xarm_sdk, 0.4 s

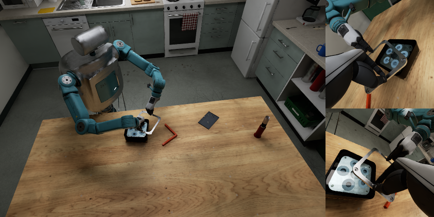R 548 -146 906, 0 0 -100, -8 100 0, 0, tips 15 40 125, 16 54 126, 7 45 63. L 536 -3 906, 0 0 -100, -8 100 0, 0, tips 15 -39 124, 16 -53 126, 6 -45 63. Base. Camera 1083 -659 1902, -38 55 -75, 84 54 -3
right.set_servo_cartesian([547.6, -145.8, 905.8, -179.8, 0.1, -175.3])
right.set_gripper_position(0)
right.move_thumb(15.3, 39.8, 124.9)
right.move_index(16.2, 53.6, 126.0)
right.move_middle(6.6, 45.1, 62.7)
left.set_servo_cartesian([535.8, -3.0, 905.9, -179.9, 0.0, -175.3])
left.set_gripper_position(0)
left.move_thumb(15.4, -39.1, 123.9)
left.move_index(16.3, -53.2, 125.7)
left.move_middle(6.5, -44.8, 63.0)
base.move(0.0, 0.0, 0.0)

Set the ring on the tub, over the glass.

right.set_servo_cartesian([533.6, -160.9, 902.6, -176.4, 0.7, -162.8])
right.move_thumb(17.2, 50.1, 121.5)
right.move_index(18.3, 43.2, 122.4)
right.move_middle(6.6, 45.1, 62.6)
left.set_servo_cartesian([491.8, -25.3, 893.5, -176.5, 0.5, -163.0])
left.move_thumb(15.7, -47.2, 120.9)
left.move_index(18.2, -43.5, 121.8)
left.move_middle(6.5, -44.9, 63.0)
base.move(0.1, 0.0, 0.0)
